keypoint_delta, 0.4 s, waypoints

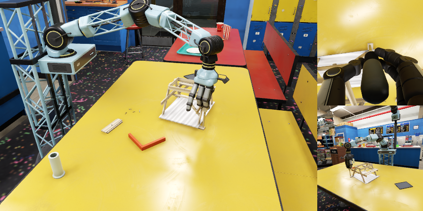R 217 575 1048, -3 100 -1, -61 -3 -79, 24, tips 0 -22 175, 30 19 177, 0 25 178, -30 95 176. Base. Camera 729, 0 49 87, 100 1 0

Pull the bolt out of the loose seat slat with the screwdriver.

R496498498485499492520500506t500523490i500481492m500480493 B500500500
